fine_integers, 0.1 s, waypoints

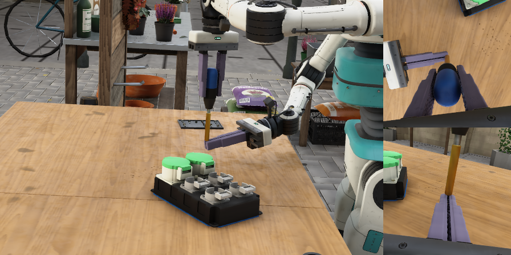R 469 70 824, 85 49 -19, 50 -87 0, 2. L 478 76 978, 0 0 -100, 85 52 0, 36. Base. Camera 337 1789 1363, 10 -96 -27, -99 -12 6
46947,7019,82426,-21254,-5692,-17471,209,47755,7569,97788,-15363,-27390,-17,3625,0,0,0

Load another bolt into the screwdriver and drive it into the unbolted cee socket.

46926,7004,82426,-21208,-5707,-17490,1109,47729,7580,97821,-15539,-27376,-52,34,-44,4,-1
